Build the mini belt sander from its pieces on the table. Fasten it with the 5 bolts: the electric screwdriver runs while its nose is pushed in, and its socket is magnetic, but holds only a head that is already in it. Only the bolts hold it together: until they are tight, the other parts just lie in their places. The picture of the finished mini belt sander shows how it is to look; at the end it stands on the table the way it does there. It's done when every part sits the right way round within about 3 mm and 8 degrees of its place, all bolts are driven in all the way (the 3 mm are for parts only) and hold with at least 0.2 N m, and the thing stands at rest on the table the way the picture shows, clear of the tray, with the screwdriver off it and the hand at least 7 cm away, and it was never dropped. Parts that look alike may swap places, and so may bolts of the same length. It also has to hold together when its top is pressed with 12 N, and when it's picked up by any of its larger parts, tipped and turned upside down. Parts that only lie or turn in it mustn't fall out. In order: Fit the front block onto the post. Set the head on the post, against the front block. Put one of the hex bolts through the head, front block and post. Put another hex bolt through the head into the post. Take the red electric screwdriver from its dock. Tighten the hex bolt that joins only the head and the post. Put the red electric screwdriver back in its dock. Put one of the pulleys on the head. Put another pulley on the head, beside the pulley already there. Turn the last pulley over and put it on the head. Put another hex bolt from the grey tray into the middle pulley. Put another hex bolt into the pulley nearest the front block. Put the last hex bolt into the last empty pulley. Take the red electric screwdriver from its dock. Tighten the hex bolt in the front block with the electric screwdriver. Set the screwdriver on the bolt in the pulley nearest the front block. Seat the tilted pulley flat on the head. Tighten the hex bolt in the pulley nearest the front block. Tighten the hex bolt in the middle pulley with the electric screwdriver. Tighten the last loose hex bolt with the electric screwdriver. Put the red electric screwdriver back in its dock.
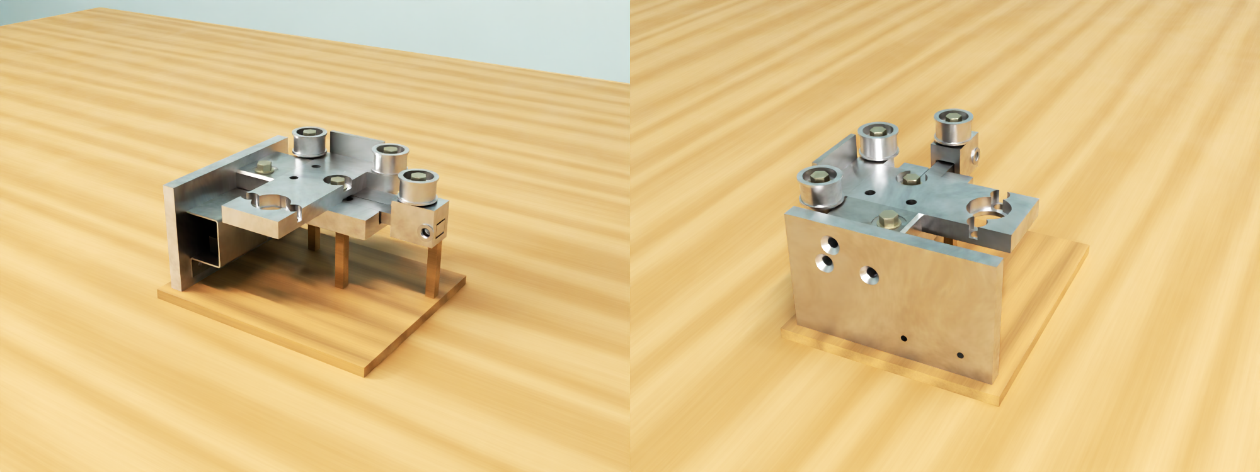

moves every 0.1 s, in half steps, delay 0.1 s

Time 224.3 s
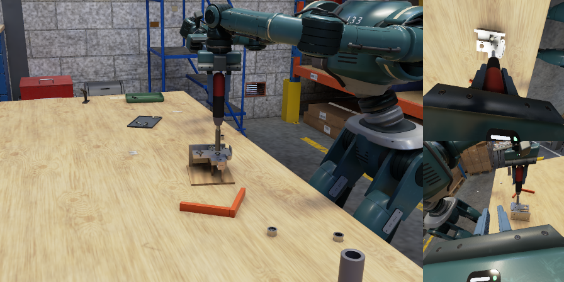C518 R510550625546532418413500451019e544546714 L506571562499600500600501505031e558523508

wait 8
L500492500
L500480500
L500460497
L503442490
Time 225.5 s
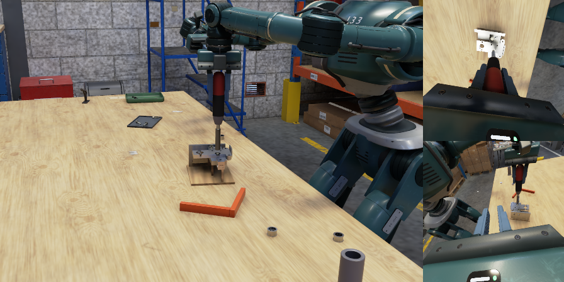C518 R510550625546532418413500451019e544546714 L506570562499600500600501505031e558522508

L512444469
L525466439
L534488415
L538498403
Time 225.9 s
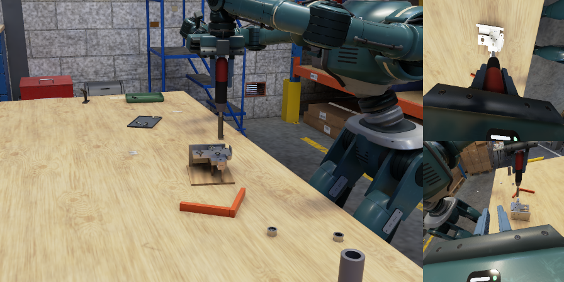C518 R510550625546532418413500451019e545546714 L510560553498600500600502505031e564518500

L541500400
L539498402
L539496402
L538494403
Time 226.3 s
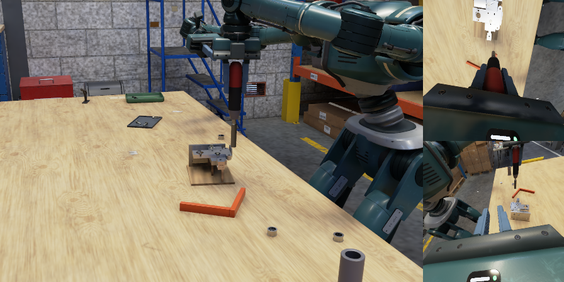C518 R510550625546532418413500451019e545546714 L518560532498600501600502505031e577520485

L538494403
L538494403
L538494403
L539494402
